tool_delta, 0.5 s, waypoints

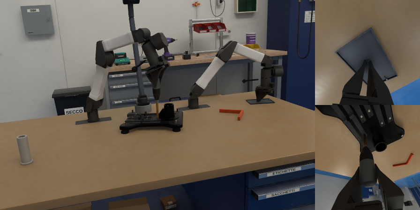R -24 273 1406, 36 92 -17, 42 0 91, 37. L 594 476 1758, 0 100 0, 69 0 72, 11. Camera 1251, -2 26 97, 100 6 0

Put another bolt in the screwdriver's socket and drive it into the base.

R500500502500499500490 L500500500500499500500
